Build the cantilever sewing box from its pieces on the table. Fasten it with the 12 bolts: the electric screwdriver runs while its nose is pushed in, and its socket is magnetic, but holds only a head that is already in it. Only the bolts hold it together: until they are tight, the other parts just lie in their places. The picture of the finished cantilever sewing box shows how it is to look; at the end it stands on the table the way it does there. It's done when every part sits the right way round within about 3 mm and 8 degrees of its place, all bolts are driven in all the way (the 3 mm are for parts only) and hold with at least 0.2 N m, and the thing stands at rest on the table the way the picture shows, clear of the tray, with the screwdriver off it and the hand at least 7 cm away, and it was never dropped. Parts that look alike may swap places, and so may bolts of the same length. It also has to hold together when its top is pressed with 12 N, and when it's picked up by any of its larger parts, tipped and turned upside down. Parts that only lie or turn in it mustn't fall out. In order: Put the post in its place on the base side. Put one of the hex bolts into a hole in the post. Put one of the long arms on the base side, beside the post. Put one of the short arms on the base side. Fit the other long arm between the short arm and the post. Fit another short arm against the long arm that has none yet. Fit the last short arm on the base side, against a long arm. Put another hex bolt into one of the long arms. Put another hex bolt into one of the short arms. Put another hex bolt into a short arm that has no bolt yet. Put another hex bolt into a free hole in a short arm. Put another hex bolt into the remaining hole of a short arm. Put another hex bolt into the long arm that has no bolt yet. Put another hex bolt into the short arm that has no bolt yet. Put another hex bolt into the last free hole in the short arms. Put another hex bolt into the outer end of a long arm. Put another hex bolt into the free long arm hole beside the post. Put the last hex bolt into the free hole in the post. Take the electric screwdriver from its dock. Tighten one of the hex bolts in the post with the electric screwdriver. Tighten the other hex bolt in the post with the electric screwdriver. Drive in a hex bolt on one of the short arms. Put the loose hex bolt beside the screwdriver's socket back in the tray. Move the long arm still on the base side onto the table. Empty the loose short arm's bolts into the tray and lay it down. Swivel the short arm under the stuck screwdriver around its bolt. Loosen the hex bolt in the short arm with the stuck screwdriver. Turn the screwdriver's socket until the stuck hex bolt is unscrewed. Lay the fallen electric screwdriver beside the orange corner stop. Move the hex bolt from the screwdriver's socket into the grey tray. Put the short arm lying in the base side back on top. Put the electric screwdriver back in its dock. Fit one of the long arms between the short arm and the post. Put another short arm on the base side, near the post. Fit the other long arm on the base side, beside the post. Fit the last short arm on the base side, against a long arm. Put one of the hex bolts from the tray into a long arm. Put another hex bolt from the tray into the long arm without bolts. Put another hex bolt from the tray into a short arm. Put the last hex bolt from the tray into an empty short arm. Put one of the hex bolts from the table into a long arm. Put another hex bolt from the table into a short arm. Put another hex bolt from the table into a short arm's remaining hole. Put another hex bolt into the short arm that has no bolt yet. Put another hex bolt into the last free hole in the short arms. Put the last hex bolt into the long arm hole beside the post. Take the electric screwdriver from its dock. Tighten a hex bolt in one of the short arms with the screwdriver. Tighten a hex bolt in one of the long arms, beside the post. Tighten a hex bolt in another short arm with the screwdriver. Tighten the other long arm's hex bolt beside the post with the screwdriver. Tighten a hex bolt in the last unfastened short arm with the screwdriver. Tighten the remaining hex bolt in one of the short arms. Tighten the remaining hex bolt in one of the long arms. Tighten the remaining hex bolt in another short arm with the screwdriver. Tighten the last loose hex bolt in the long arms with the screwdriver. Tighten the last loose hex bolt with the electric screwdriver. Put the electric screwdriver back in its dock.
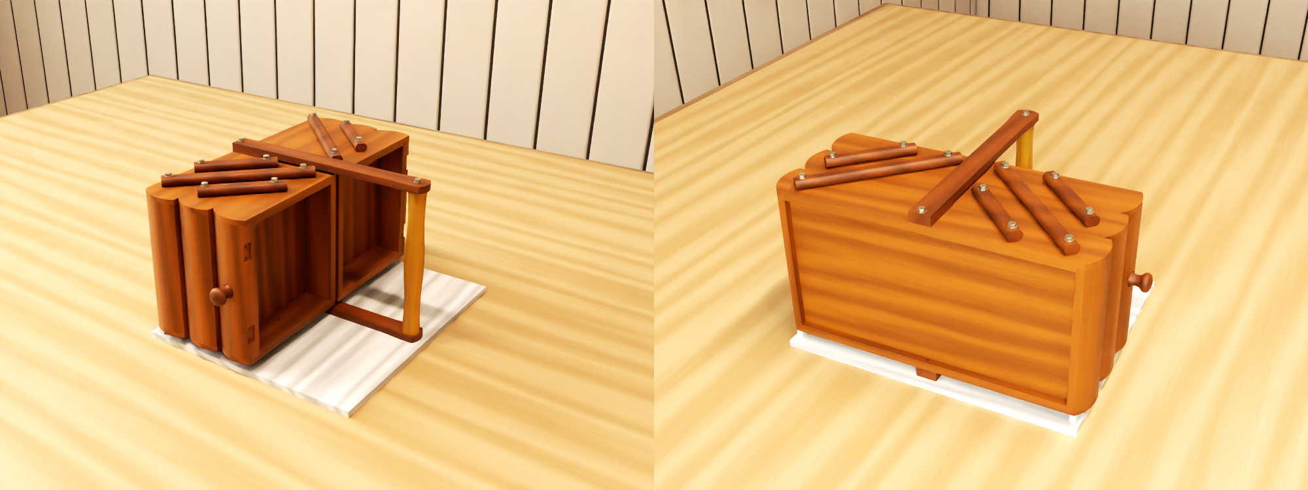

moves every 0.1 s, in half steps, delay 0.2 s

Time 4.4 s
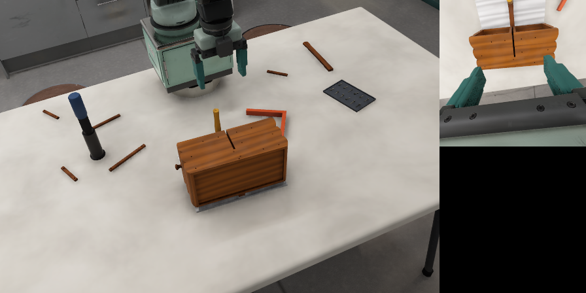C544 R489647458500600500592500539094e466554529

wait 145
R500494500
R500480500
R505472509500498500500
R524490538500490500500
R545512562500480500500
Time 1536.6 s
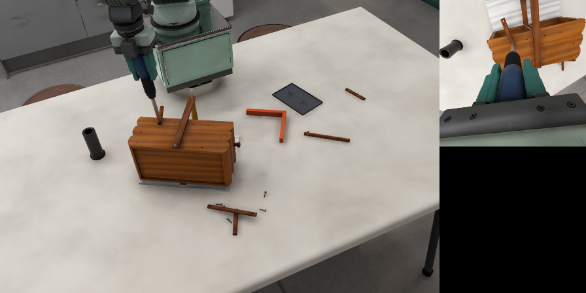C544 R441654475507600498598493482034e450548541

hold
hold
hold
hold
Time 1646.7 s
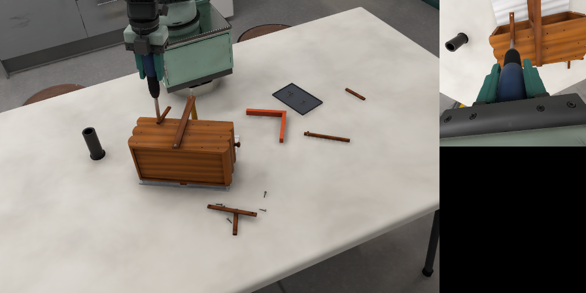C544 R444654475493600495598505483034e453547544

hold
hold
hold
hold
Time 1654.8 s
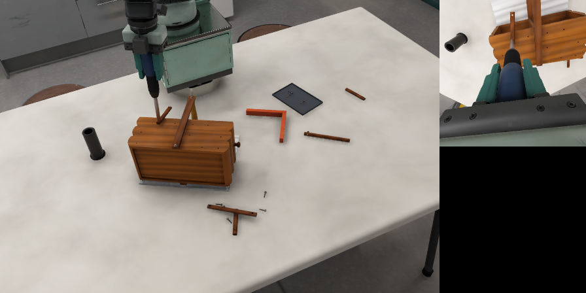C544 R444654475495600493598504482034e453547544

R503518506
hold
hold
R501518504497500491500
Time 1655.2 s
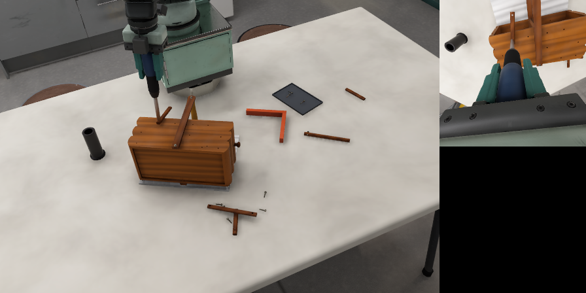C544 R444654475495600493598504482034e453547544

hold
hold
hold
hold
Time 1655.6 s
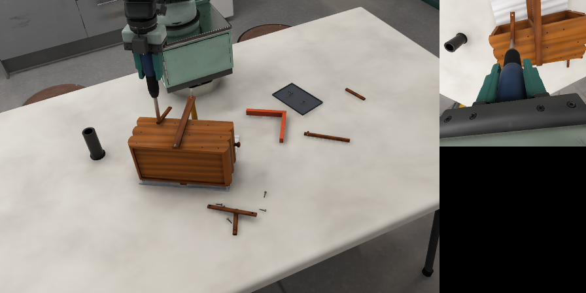C544 R444654475495600493598504482034e453547544

hold
hold
hold
hold
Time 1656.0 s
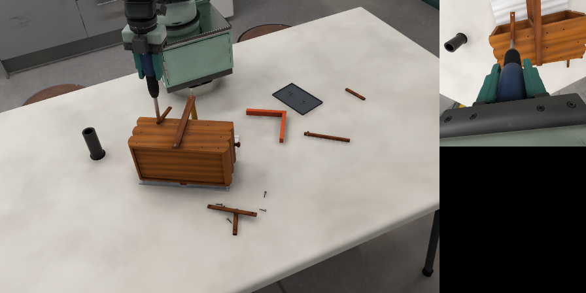C544 R444654475495600493598504482034e453547544

hold
hold
hold
hold
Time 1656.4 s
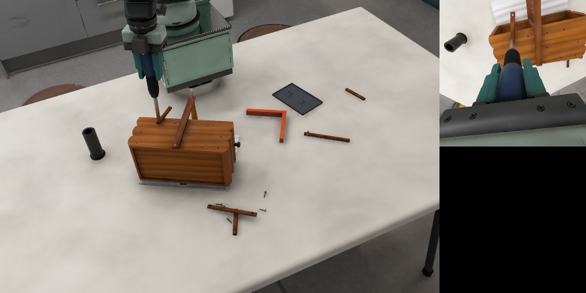C544 R444654475495600493598503482034e453547544

hold
R503518506497500491500
hold
hold
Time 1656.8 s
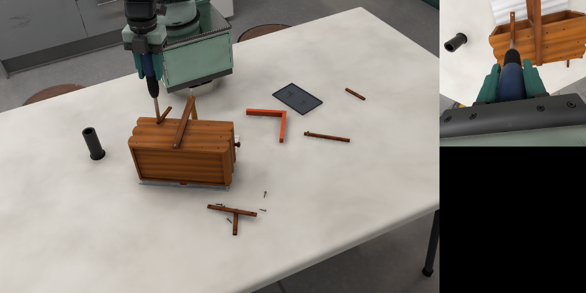C544 R444654475495600493598503482034e453547544

hold
R503518506497500491500
hold
hold
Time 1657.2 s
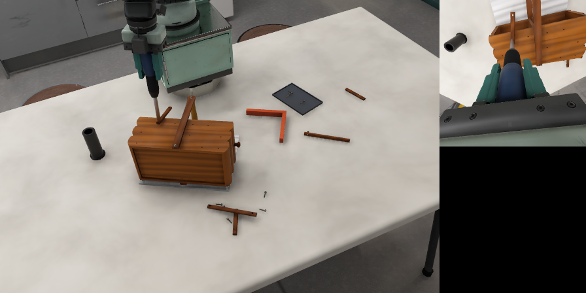C544 R444654475495600493598503482034e453547545

hold
hold
hold
hold
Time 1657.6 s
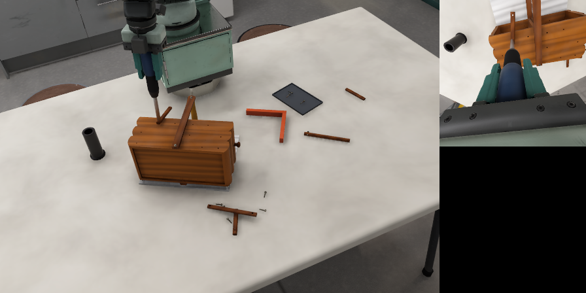C544 R444654475496600493598503482034e452547545

hold
hold
hold
hold
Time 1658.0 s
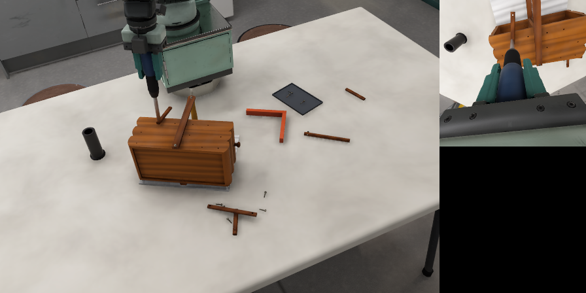C544 R444654475495600493598503482034e453547545

hold
R503518506497500491500
hold
hold
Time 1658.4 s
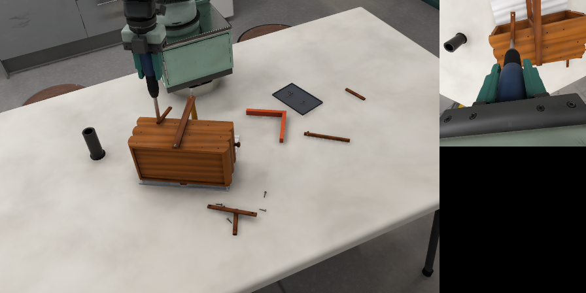C544 R444654475496600493598503482034e452547545

hold
hold
hold
hold
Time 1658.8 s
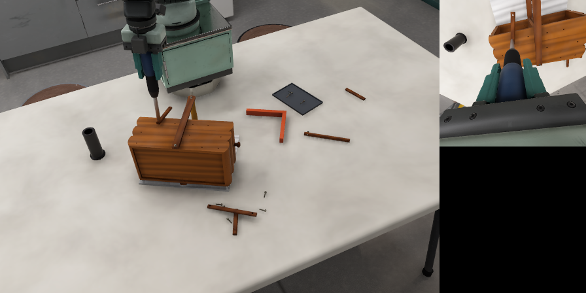C544 R443654475496600493598503482034e452547545

hold
hold
hold
hold
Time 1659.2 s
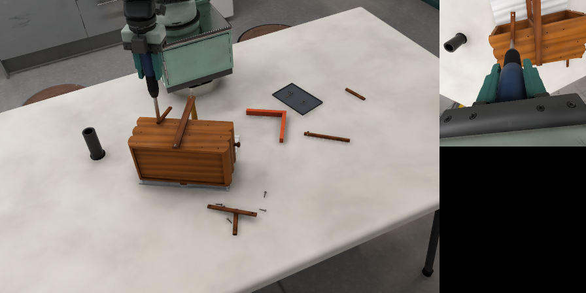C544 R443654475496600493598503482034e452547545

R503518506499498490500
hold
hold
hold
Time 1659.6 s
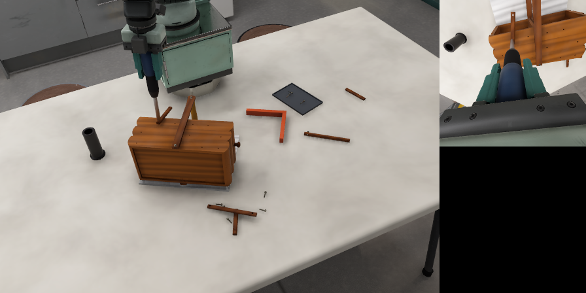C544 R443654475496600493598503482034e452547545

hold
hold
hold
hold
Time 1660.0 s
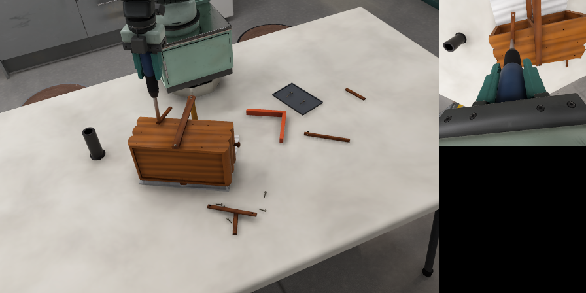C544 R443654475496600492598503483034e452547545

hold
hold
hold
hold
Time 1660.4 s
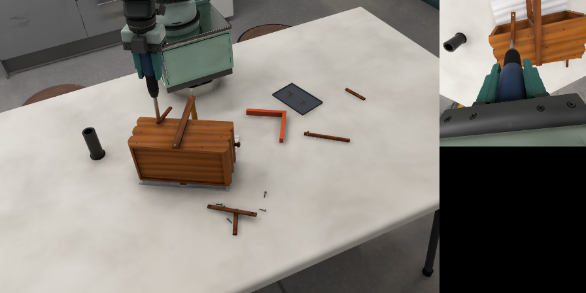C544 R443654475496600493598503483034e452547545

hold
hold
hold
hold
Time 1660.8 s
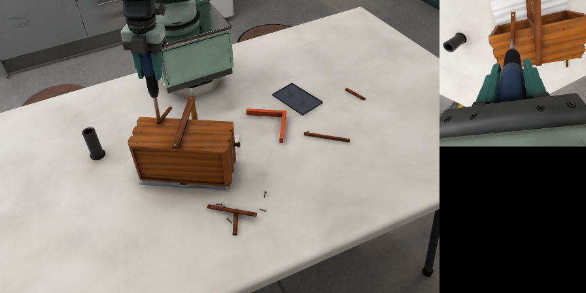C544 R443654475496600493598503483034e452547545

hold
hold
hold
hold
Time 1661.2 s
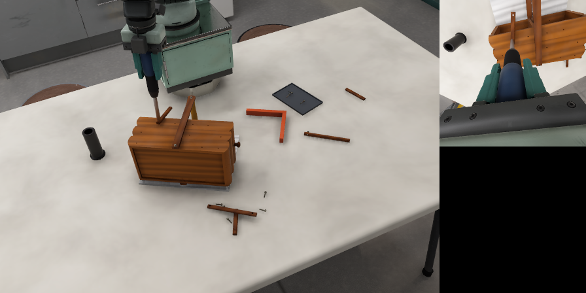C544 R443654475496600493598502483034e452547545

hold
R504518507498500489500
hold
hold
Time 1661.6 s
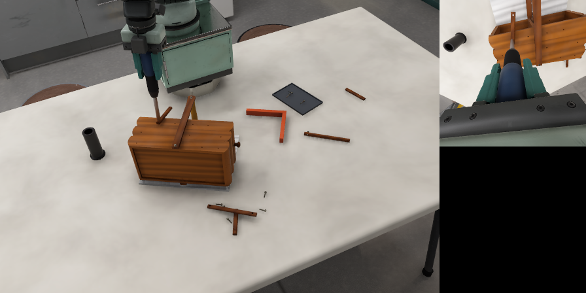C544 R443654475496600492598502483034e452547545

hold
hold
hold
hold
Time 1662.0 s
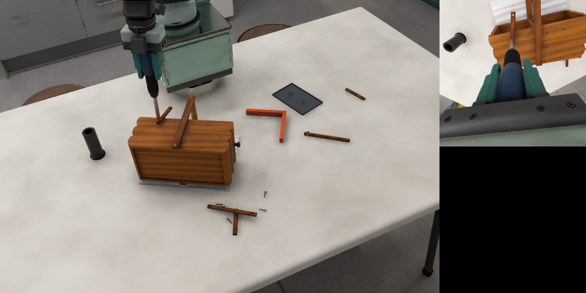C544 R443654475496600492598502482034e452547545

hold
hold
hold
hold
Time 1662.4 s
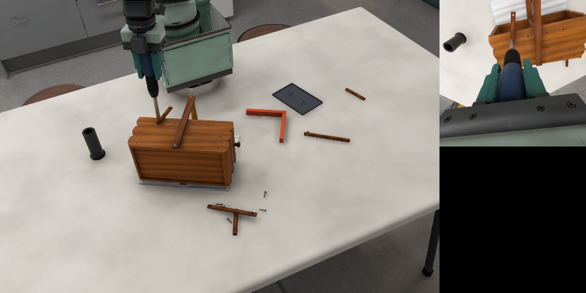C544 R443654475496600492598502482034e452547545

hold
hold
hold
hold
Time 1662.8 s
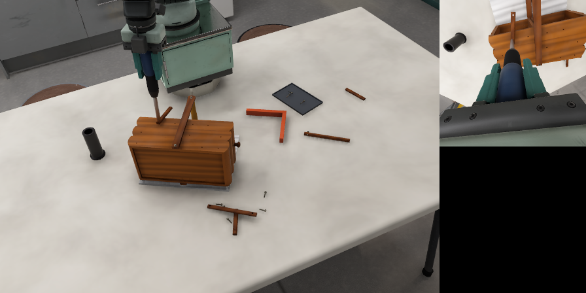C544 R443654475496600492598502482034e452546545

hold
hold
hold
hold
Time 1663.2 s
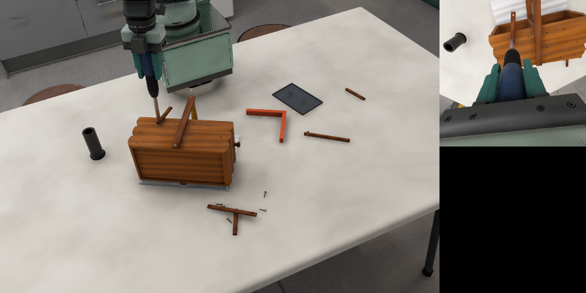C544 R443654475496600492598502482034e452546545

hold
hold
hold
hold
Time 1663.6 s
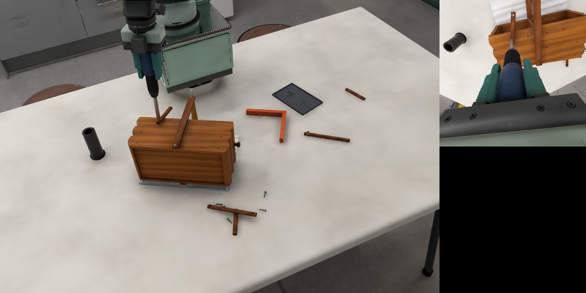C544 R443654475496600492598502482034e452546545

hold
hold
R503518506
hold
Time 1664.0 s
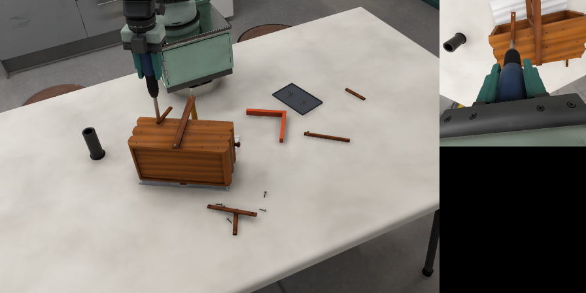C544 R443654475496600492598502482034e452546545

hold
hold
hold
R503518506499500487500
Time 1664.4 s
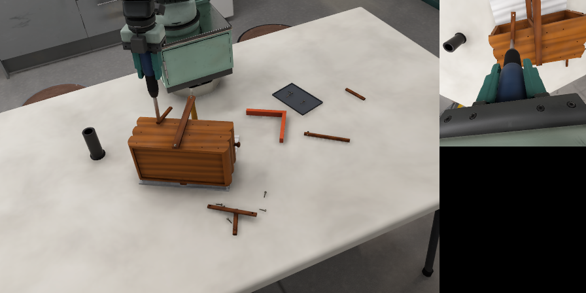C544 R443654475497600492598502482034e452546545

hold
hold
hold
hold
